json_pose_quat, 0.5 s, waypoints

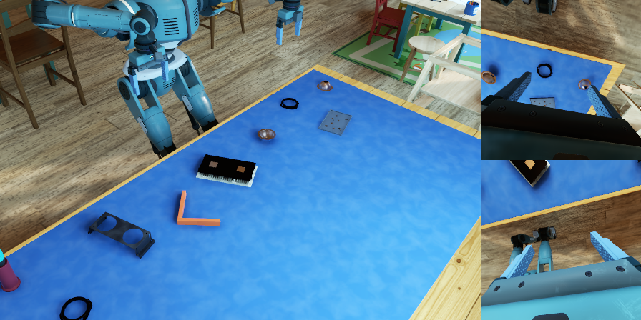R 344 -338 289, 0 0 -100, 0 -100 0, 110. L 411 310 257, 0 0 -100, 0 100 0, 110. Base. Camera 1411 -1088 1056, -51 57 -65, 74 68 2
{"right": {"position": [0.344, -0.338, 0.289], "rotation": [0.001, -1.000, 0.000, 0.000], "gripper": 0.110}, "left": {"position": [0.411, 0.310, 0.257], "rotation": [0.001, -0.001, 1.000, -0.001], "gripper": 0.110}, "base": [0.000, 0.000, 0.000]}

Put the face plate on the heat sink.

{"base": [0.009, -0.016, 0.000]}
